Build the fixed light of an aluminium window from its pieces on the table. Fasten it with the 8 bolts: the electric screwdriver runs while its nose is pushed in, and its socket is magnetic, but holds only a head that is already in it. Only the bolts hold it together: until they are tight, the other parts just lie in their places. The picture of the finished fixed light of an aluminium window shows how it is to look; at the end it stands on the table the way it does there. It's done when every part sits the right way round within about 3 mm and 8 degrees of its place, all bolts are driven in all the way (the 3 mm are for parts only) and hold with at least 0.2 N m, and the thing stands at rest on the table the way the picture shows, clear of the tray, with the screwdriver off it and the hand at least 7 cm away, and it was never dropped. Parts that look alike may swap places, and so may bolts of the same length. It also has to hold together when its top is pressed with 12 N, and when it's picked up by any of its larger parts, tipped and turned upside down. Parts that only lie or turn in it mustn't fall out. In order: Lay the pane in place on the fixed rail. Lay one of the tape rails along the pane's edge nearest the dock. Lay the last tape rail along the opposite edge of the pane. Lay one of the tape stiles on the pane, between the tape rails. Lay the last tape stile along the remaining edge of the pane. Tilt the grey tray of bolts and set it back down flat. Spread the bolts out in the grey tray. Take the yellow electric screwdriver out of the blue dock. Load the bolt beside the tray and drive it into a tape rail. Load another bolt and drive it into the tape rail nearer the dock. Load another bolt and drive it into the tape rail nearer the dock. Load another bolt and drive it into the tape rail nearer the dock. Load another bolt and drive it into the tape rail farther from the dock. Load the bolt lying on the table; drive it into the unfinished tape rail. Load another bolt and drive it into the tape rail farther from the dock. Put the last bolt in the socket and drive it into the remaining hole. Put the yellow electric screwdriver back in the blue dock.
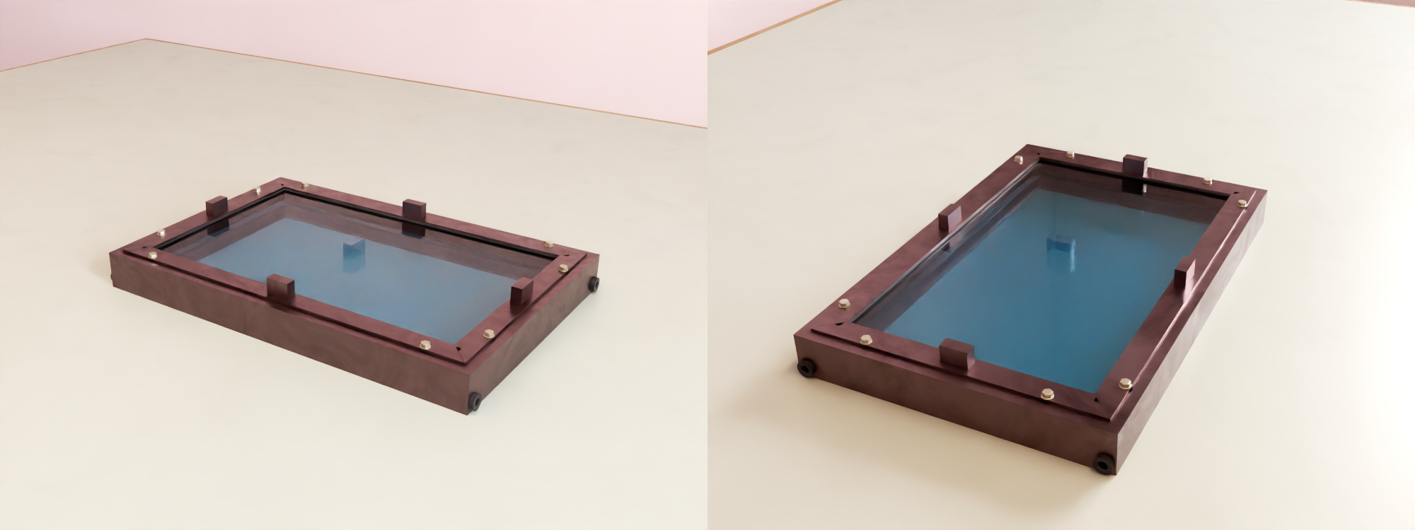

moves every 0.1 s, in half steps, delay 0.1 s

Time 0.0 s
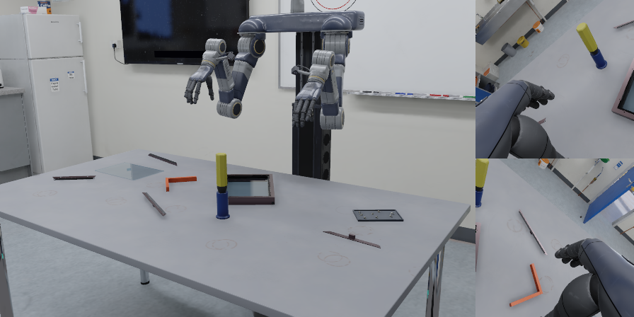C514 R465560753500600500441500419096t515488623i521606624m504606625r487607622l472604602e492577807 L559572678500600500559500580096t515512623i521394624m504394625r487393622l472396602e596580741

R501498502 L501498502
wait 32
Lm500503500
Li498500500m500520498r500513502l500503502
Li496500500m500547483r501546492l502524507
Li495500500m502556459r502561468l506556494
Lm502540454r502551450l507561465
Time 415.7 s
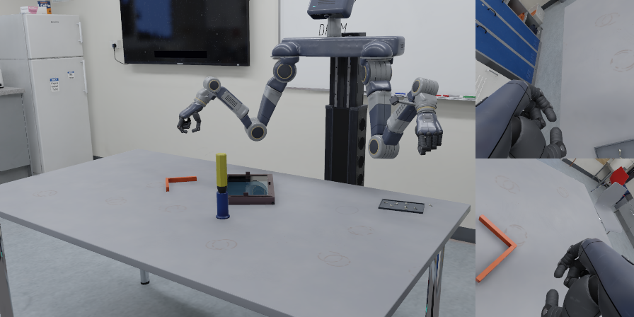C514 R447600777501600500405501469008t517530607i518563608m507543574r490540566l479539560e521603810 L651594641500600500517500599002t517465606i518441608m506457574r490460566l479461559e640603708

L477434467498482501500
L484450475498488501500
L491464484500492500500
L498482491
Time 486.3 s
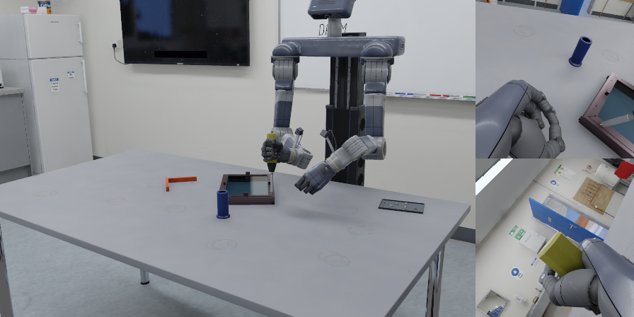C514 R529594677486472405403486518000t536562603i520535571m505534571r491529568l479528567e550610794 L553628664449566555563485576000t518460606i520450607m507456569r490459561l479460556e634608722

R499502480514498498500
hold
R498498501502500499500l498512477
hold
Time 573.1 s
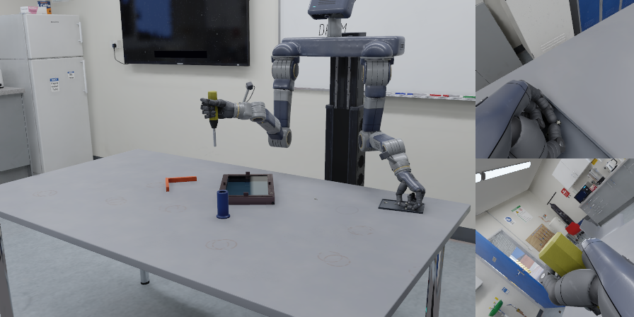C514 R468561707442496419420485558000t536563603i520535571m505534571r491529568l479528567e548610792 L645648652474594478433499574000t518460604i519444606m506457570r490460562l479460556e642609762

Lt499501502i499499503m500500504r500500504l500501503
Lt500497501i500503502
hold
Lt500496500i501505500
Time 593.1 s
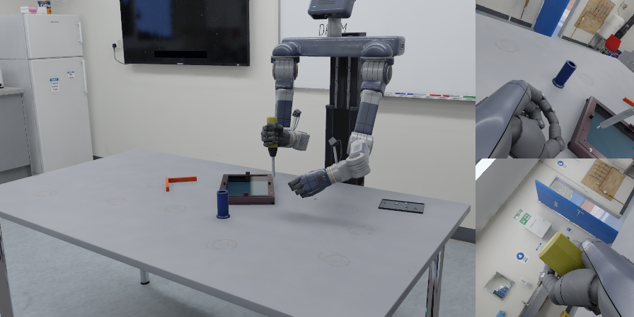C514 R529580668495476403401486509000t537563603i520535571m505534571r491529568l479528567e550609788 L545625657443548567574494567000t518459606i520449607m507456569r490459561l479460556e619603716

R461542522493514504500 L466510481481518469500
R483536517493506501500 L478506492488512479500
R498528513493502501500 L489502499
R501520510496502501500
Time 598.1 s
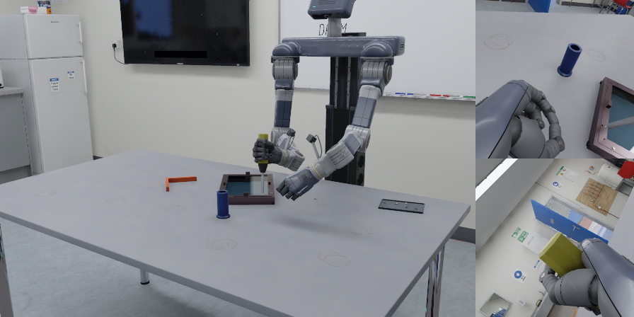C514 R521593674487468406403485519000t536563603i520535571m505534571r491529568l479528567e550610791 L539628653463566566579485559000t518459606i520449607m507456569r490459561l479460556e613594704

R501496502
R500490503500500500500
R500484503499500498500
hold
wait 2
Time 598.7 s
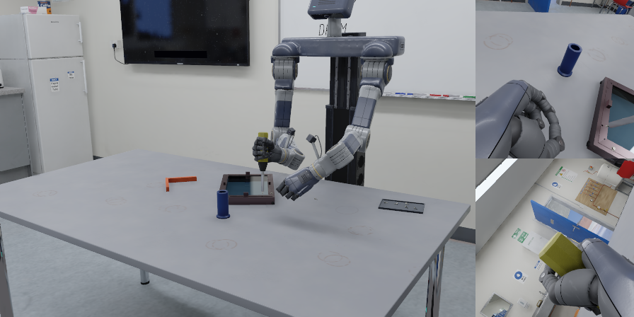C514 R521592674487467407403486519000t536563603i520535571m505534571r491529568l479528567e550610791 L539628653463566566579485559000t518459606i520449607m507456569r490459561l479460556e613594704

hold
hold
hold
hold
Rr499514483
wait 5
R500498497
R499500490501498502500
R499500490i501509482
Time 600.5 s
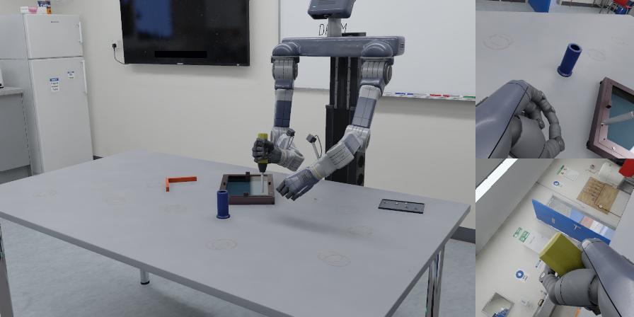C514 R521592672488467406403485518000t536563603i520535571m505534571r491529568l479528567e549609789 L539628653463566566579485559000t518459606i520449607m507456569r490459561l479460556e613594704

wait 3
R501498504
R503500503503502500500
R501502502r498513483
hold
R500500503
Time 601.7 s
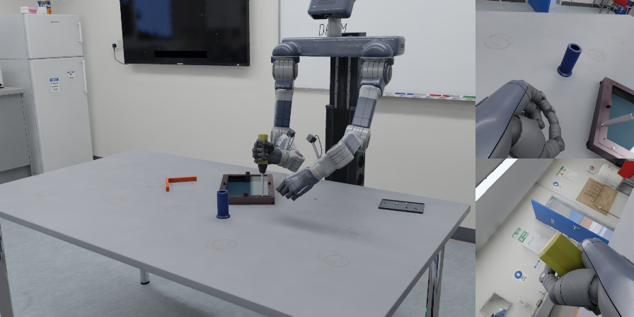C514 R521593673487468406403485519000t536563603i520535571m505534571r491529568l479528567e549609790 L539628653463566566579485559000t518459606i520449607m507456569r490459561l479460556e613594704

hold
R504496502
R507496502
hold
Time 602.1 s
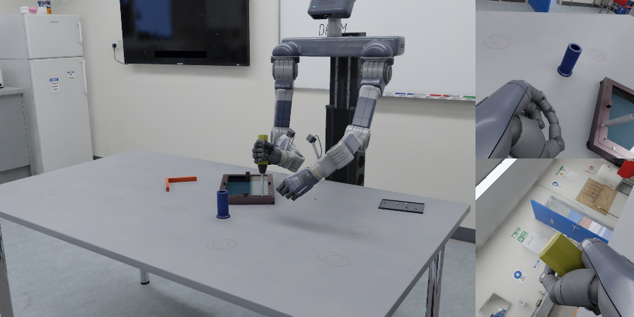C514 R521593673487468406403485519000t536563604i520535571m505534571r491529568l479528567e549609790 L539628653463566566579485559000t518459606i520449607m507456569r490459561l479460556e613594704

R504498502
R500498503l499512478
hold
R498498504
hold
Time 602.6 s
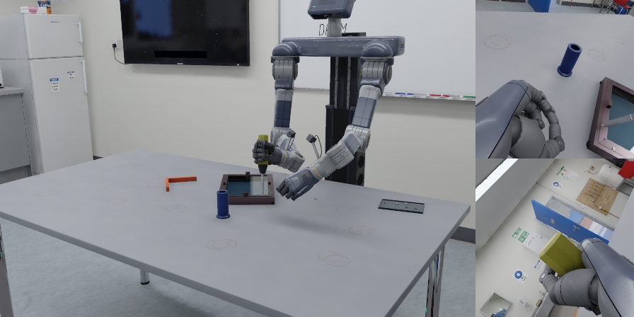C514 R521594673487467406403485519000t536563604i520535571m505534571r491529568l479528567e549609790 L539628653463566566579485559000t518459606i520449607m507456569r490459561l479460556e613594704

hold
R500500503
Rt498511492
hold
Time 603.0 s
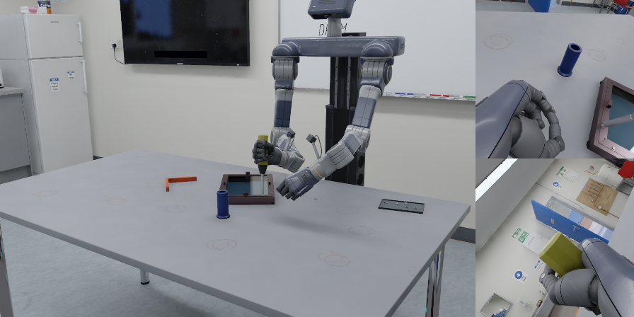C514 R521594673487467406403485519000t536563603i520535571m505534571r491529568l479528567e549609790 L539628653463566566579485559000t518459606i520449607m507456569r490459561l479460556e613594704

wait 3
Rt498510494
R500496500
R499498490510500499500
R498498479517500499500
R497498474517500499500
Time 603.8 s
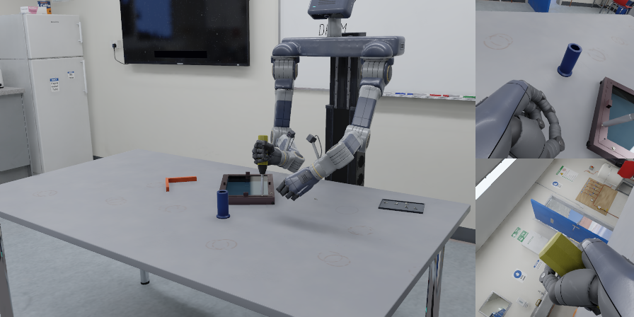C514 R521594672487469406403485518000t536563603i520535571m505534571r491529568l479528567e549609789 L539628653463566566579485559000t518459606i520449607m507456569r490459561l479460556e613594704

R498500479516500497500
R500500487
R500500497
R500500503
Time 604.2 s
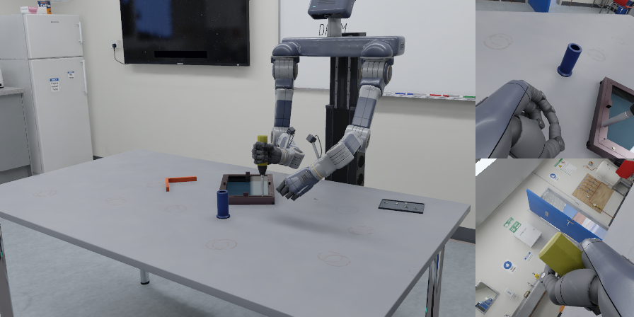C514 R520595667486479403403485517000t536563603i520535571m505534571r491529568l479528567e549608787 L539628653463566566579485559000t518459606i520449607m507456569r490459561l479460556e613594704

hold
R501500504
hold
R501500504
R501498504r499514483
hold
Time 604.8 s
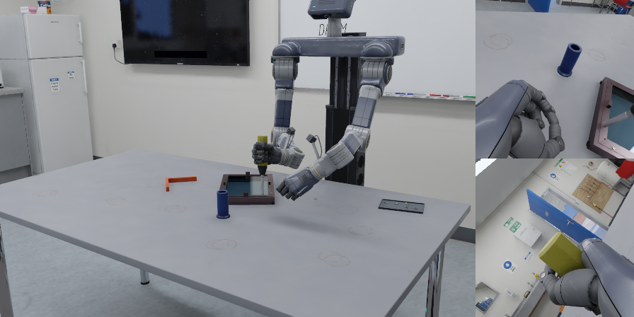C514 R520595667487479403403485517000t536563603i520535571m505534571r491529568l479528567e549609787 L539628653463566566579485559000t518459606i520449607m507456569r490459561l479460556e613594704

R500500503503500500500
R498502494507500499500
R497504484512500498500l499512477
R498504479514500498500
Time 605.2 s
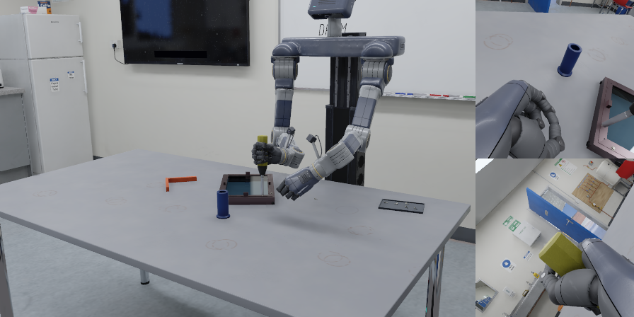C514 R520595666486482403403484516000t536563603i520535571m506534571r492529568l479528567e549608787 L539628653463566566579486559000t518459606i520449607m507456569r490459561l479460556e613594704

R498504479514500498500
R498504479514500498500
R499504480513500497500
R500504487507500499500
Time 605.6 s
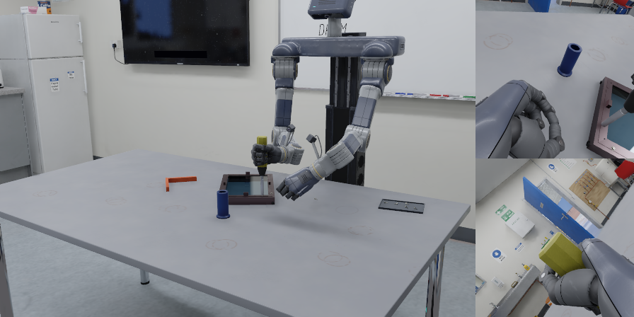C514 R519597660486494401402484515000t536563603i520535571m505534571r492529568l480528567e550607783 L539628653463566566579485559000t518459606i520449607m507456569r490459561l479460556e613594704

R500504494t499510494
R500504500
R498504501
R500504500
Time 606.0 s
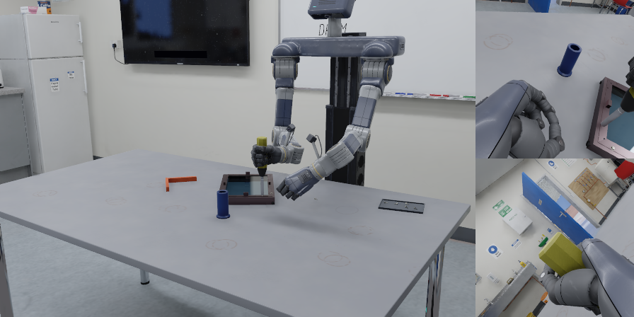C514 R520598659486496401402484514000t537563603i520535571m506534571r492529568l480528566e550607782 L539628653463566566579486559000t518459606i520449607m507456569r490459561l479460556e613594704

R500504500
R498504501
R498504501l498512478
R500506503
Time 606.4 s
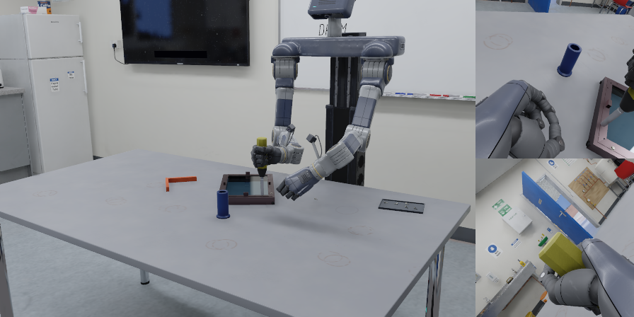C514 R519598659486497401402484514000t537563603i520535571m506534571r492529568l480528566e550607782 L539628653463566566579486559000t518459606i520449607m507456569r490459561l479460556e613594704

Rt497511494r498513483
R500506503
hold
R500506503
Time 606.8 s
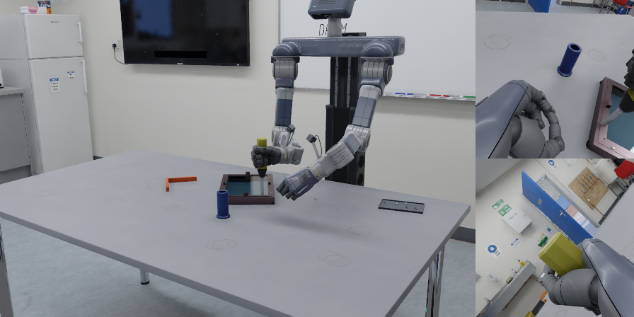C514 R519599659486497401402484514000t536563604i520535571m506534571r491529568l479528566e550607782 L539628653463566566579486559000t518459606i520449607m507456569r490459561l479460556e613594704

R498506501
hold
R498506501
R501506502l499513478
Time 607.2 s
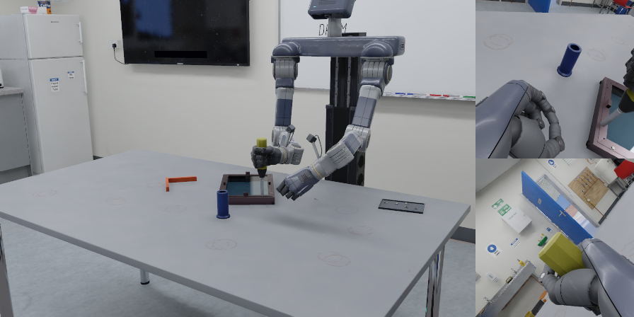C514 R519599659486497401402484514000t536563604i520535571m506534571r491529568l479528566e550607782 L539628653463566566579486559000t518459606i520449607m507456569r490459561l479460556e613594704

R501506502t498511492
hold
R500506503
R500506503494500500500
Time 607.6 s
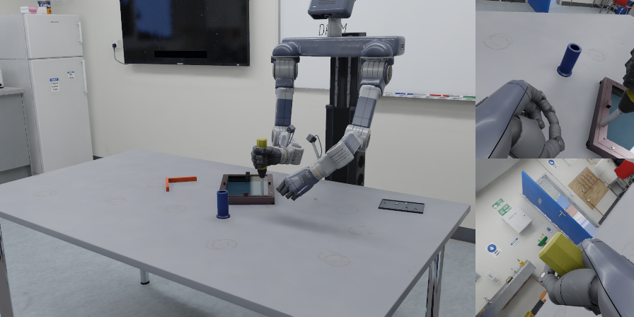C514 R520599659486497401402484514000t536564603i520535571m506534571r491529568l480528567e550607782 L539628653463566566579486559000t518459606i520449607m507456569r490459561l479460556e613594703

hold
R498506501
hold
R500506503
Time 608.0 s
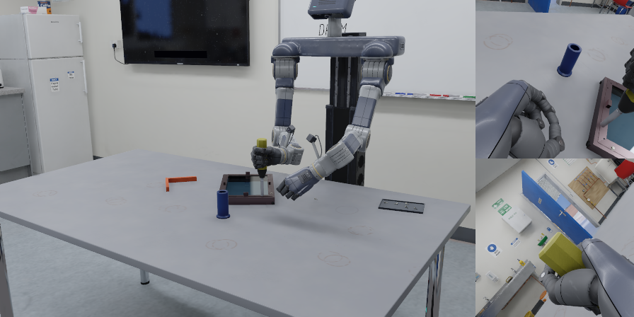C514 R519599659486497401402484514000t536564602i520535571m506534571r491529568l480528566e550607782 L539628653463566566579486559000t518459606i520449607m507456569r490459561l479460556e613594703

Rt497510494l498512478
hold
hold
hold
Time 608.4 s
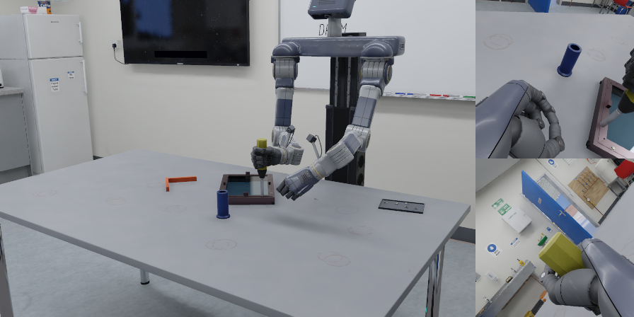C514 R519599659486497401402484514000t536564603i520535571m506534571r491529568l479528566e550607782 L539628653463566566579486559000t518459606i520449607m507456569r490459561l479460556e613594703

hold
hold
hold
hold
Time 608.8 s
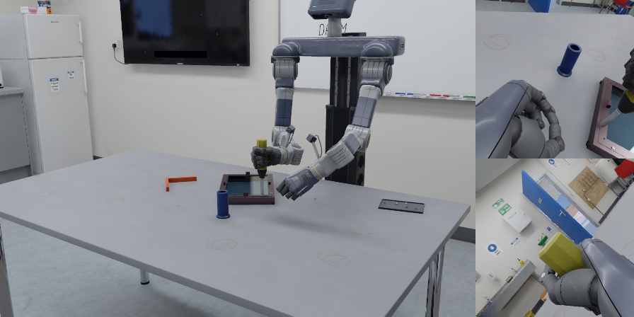C514 R519599659487497401402484514000t536564603i520535571m506534571r491529568l479528566e550607782 L539628653463566566579486559000t518459606i520449607m507456569r490459561l479460556e613594704

hold
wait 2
Rt498510494
hold
Rm499511484r498514484
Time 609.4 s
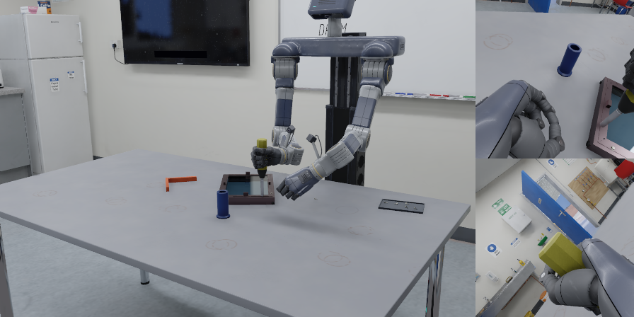C514 R519599659486497401402484514000t536564603i520535571m506534571r491529568l479528566e550607782 L539628653463566566579486559000t518459606i520449607m507456569r490459561l479460556e613594704

hold
hold
hold
hold
hold
Rm500511484
hold
Rl499513479
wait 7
Rl498512479
hold
hold
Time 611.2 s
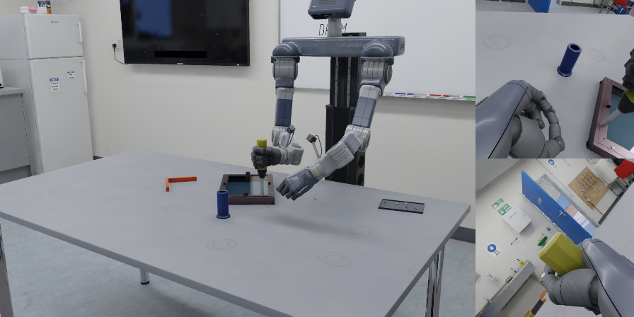C514 R519599659486497401402484514000t536563603i520535571m505534571r491529568l479528567e550607782 L539628653463566566579486559000t518459606i520449607m507456569r490459561l479460556e613594704

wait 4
R500502503 L505500503
R500496506 L524498506495502497500
R501490510 L545496509489504496500
R502482509 L567494511482506494500
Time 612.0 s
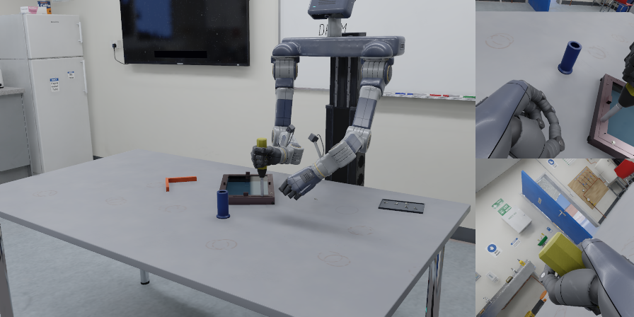C514 R519598659487497401402484514000t536563603i520535571m505534571r491529568l479528567e550607782 L544628654465569563580487559000t518459606i520449607m507456569r490459561l479460556e615596706

R510472505496496501500r499513483 L587492513478508492500
R527456501497490500500 L601486514477508491500
R543446498500484500500 L608486516475510489500
R557436494500480500500 L606490518475510489500
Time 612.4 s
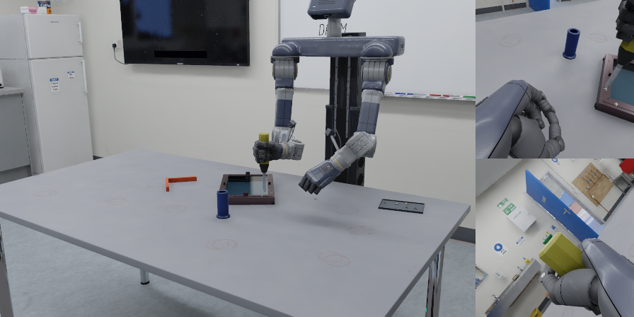C514 R525591659494495400402484507000t536563603i520535571m505534571r491529568l479528567e550608784 L565626656473581552582492556000t518459606i520449607m507456569r490459561l479460556e624603713

R563430491500478500500 L604494517475510489500
R567428493502474499500 L604494517475510489500
R569430494502474499500 L605492516475510489500
R573434496497478497500 L605490516475510489500
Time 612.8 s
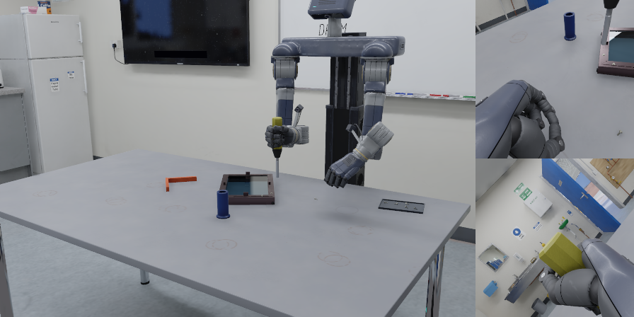C514 R538578657509495401401485492000t536563603i520535571m505534571r491529568l479528567e551608784 L585625658481590538585496552000t518459606i520449607m507456569r490459561l479460556e630606719

R577442498495482494500 L605492516475510489500
R574450501494486490500 L606492518475510489500
R562460502494490490500 L606494518475510489500t500499499r500500501
R547472503496492493500 L604496517475510489500t499501500i499498500m500500501r500500502l500500501
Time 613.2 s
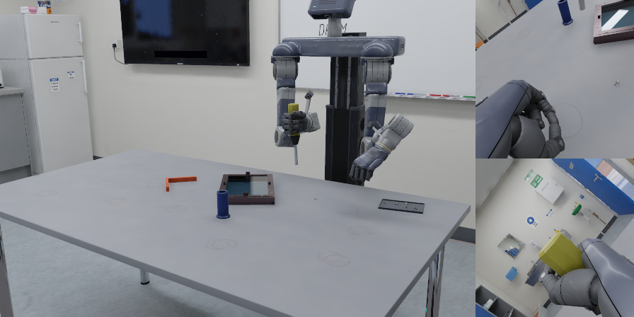C514 R555566656521489403403490480000t536563603i520535571m505534571r491529568l479528567e553607780 L609624661490597521588499547000t518459606i520449607m507456569r490459561l479460556e635609726

R531482503498494494500 L604498515478510490500t499504500i499494500m500500504l500500502
R515490503r498513483 L603504505486510493500t500506500i499492500m500500502r500500502
R503496503500500500500l499512478 L599516490499508498500t500505500m500500502r500500502l500500502
L588534468515504506500m500500502r500500502
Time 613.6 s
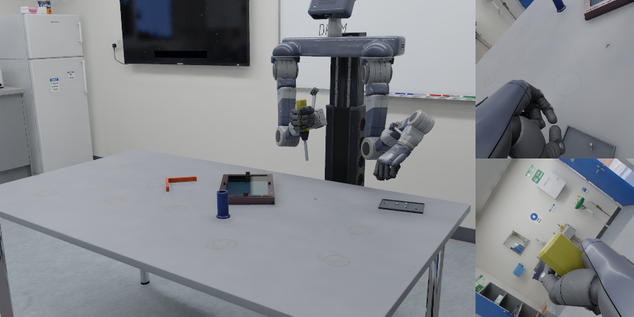C514 R561563657524486404403493477000t536563603i520535571m505534571r491529568l479528567e555606778 L634625661496600509592500540000t518464606i519442607m507456572r490459564l479460558e639609727

L575550452527502511500
L560558447533502511500r500501501l500501501
R500498503 L545556457528502508500r500501501
L522546479514500504500
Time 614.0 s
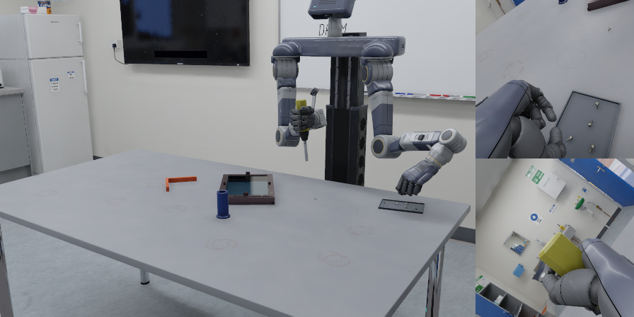C514 R560563656524486404403493477000t536563603i520535571m505534571r491529568l479528567e555606778 L648637651488594531592499539002t518465606i518440607m507457574r490459565l479461559e646602709

L503534497
L497516505
L498504504
hold
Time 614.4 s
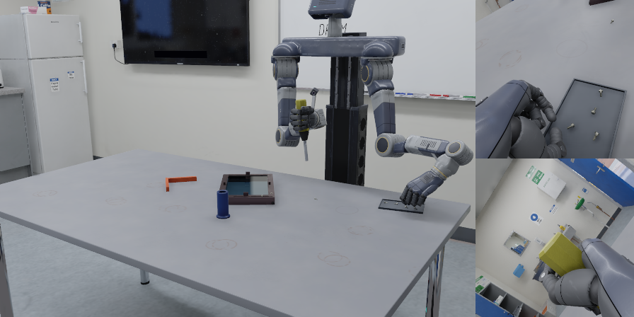C514 R560563657524486404403493477000t536563603i520535571m505534571r491529568l479528567e555606778 L648642651488594532592499539002t518465606i518440607m507457574r490460566l479461559e646602708

hold
hold
Rm500511485
hold
Rl498512478
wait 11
Rl499513478
hold
hold
hold
Rr499513483
L498500504500502500500
L495504512500508500500
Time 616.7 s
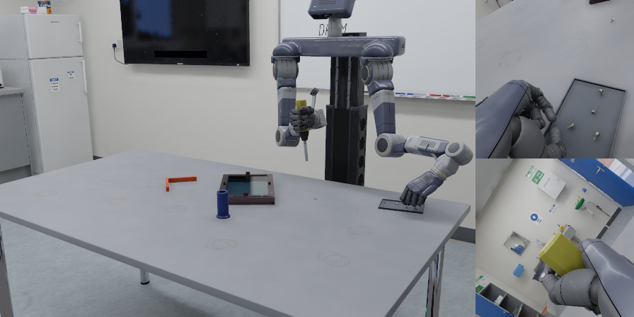C514 R560563656524486404403493477000t536563603i520535571m506534571r491529568l480528567e555606778 L648642650488594532592499539002t518465606i518440607m507457574r490460566l479461559e646602708

Rl498512478 L493510516500514500500
L493516519500514500500
L493516516500512500500
L496514511
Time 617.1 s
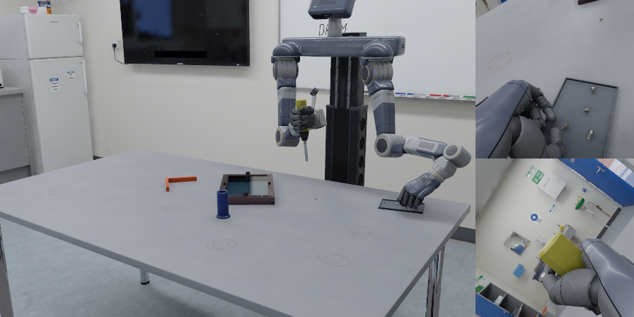C514 R560563656524486404403493477000t536563603i520535571m506534571r491529568l479528567e555606778 L647645653490594533595499532002t518465606i518440607m507457574r490460566l479461559e646603709

L498510504
L501504502
L501500502
hold
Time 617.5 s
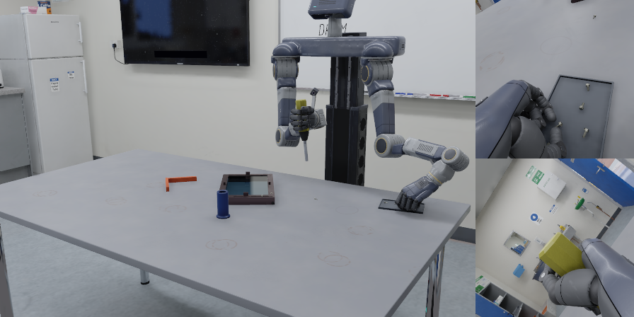C514 R560563656524486404403493477000t536563603i520535571m506534571r491529568l479528567e555606778 L647647654491594533596499529002t518465606i518440607m507457574r490460566l479461559e646603710

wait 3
L498500504
L498502504
Rm499511484 L500502503
Li500500501
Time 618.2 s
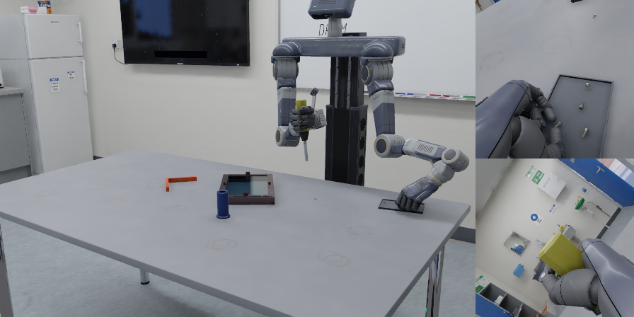C514 R560563657524486404403493477000t536563603i520535571m505534571r491529568l479528567e555606778 L647648654491594533596499529002t518465606i519441607m507457574r490460566l479461559e646603710

hold
Rr498513483 L500502503
Lt500499500i500501500m500500498r500500499l500500499
Rl499513478 Lm500500497r500500497l500499498
hold
Lt500499500m500500497l500499498
Lr500499498
hold
Rm500511484 Ll501500499
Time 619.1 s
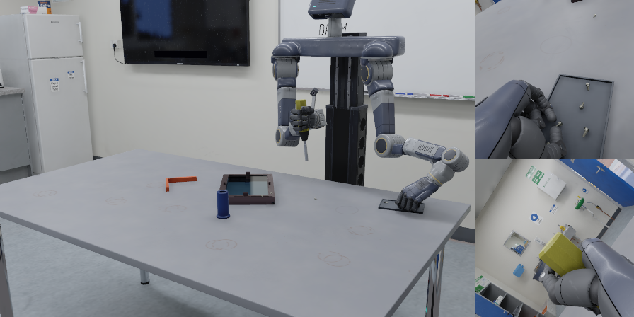C514 R560563656524486404403493477000t536563603i520535571m505534571r491529568l480528567e555606778 L647648654491594533596499529000t518464606i519442607m507456570r490459562l478460556e646603710

hold
Rl498512478
hold
R500498503 Lr500500501
Lm500500501l500500501
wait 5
Li500501500
Lt500499500m500500499l500500499
Lr500500499
Li500501500m500500498r500500498
Lt500499500l500500499
Rm500511485l499513478
hold
hold
Li500501500
Rr499513483
Lt500499500
Lt500498499i500502500m500500499l500500499
Lt500496498i500503499m500499498r500499498l500499498
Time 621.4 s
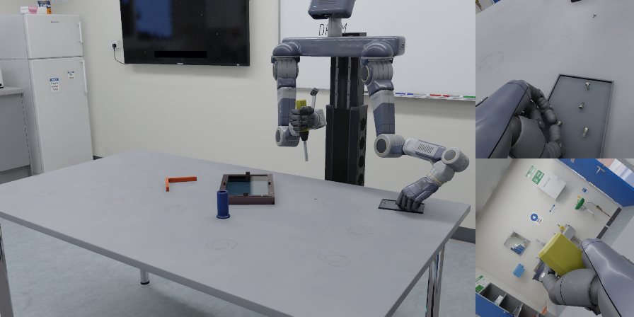C514 R560563656524486404403493477000t536563603i520535571m506534571r491529568l480528567e555606778 L647648654491594533596499529000t518462605i519444606m507457568r490459561l478460555e646603710

Rl498512478 L501498504m500500497r500499497
L501488504t500497499i500503499m500500497l501499498
L501478504m500500497r500499498l500499498
L500474503r499499498
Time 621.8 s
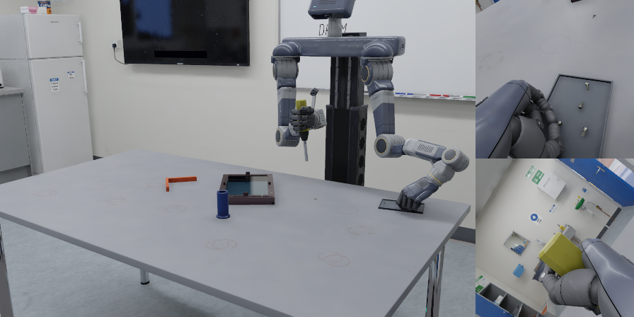C514 R560563656524486404403493477000t536563603i520535571m506534571r491529568l479528567e555606778 L647647654491594533596499529000t518460604i519446606m507456565r490458558l478459553e646603710

L500474503t500497499m500499498
Lt500496499l500500499
L498494501
Li500504499
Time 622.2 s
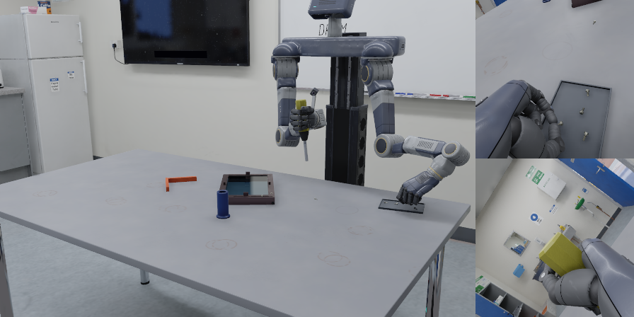C514 R560563656524486404403493477000t536563603i520535571m506534571r491529568l479528567e555606778 L647643654491594533596499529000t518460605i519446606m507455563r490457556l478458551e646603710

L500498503
Li501504498
Lt501496498
Li501503498
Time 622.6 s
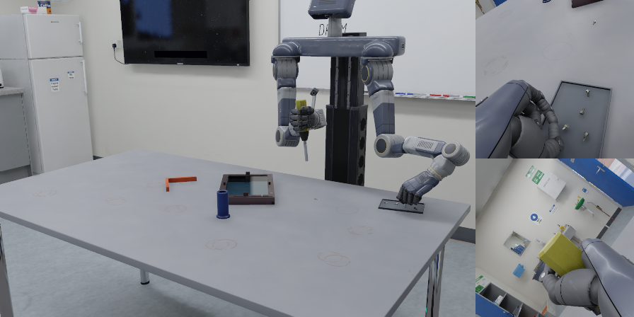C514 R560563656524486404403493477000t536563603i520535571m506534571r491529568l479528567e555606778 L647643654491594533596499529000t518459605i519447606m507455562r489457556l478458551e646603710

hold
Lt500496499i500503499
L500500503
L500508503
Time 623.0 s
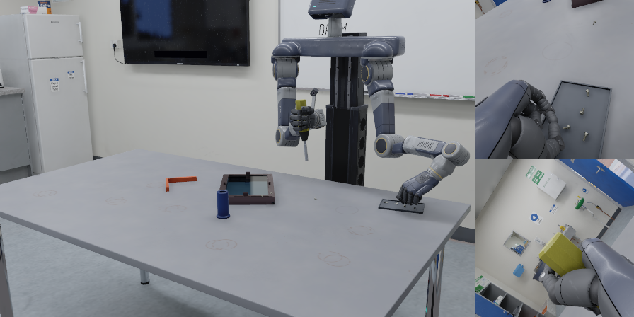C514 R560563656524486404403493477000t536563603i520535571m506534571r491529568l479528567e555606778 L647643654491594533596499529000t518458605i519447607m507455562r489457556l478458551e646603710

L500496503i501504498
Rr498513483
hold
Rl499512478
